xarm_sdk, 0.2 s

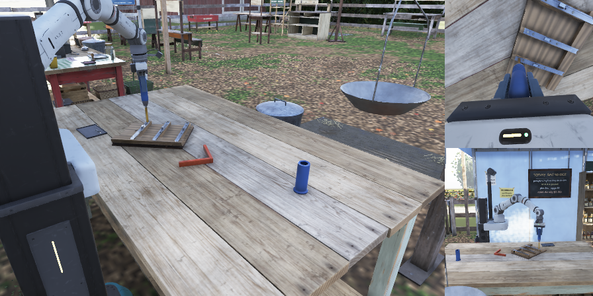R 533 -533 204, -2 -2 -100, -94 33 1, 32. Base. Camera -817 8 578, 73 -53 -44, -59 -81 0
arm.set_servo_cartesian([532.6, -533.2, 204.3, 179.5, -1.5, -109.2])
arm.set_gripper_position(248)
base.move(0.0, 0.0, 0.0)

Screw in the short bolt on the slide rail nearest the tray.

arm.set_servo_cartesian([532.7, -533.2, 196.2, 179.5, -1.4, -109.2])
arm.set_gripper_position(0)
base.move(0.1, 0.0, 0.0)
